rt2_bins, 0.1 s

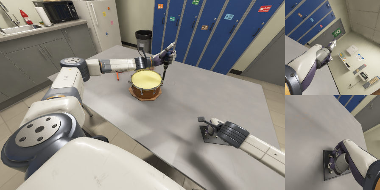R 508 -158 10, 0 0 -100, 100 -6 0, 4, tips 17 33 106, 18 62 108, 6 44 74, -10 40 66, -21 39 59. L 642 146 317, -1 -99 12, -99 -1 -16, 0, tips 66 -95 80, 22 -41 74, 5 -40 73, -11 -37 70, -28 -41 71. Base. Head 32 48. Camera 117 43 562, 57 36 -74, 54 -84 0

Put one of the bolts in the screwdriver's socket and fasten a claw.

0 128 128 128 128 128 128 244 128 128 128 128 128 128 128 128 128 128 128 128 128 128 128 128 128 128 128 128 128 255 128 128 128 128 128 128 128 128 128 128 128 128 128 128 128 128 128 128 128 128
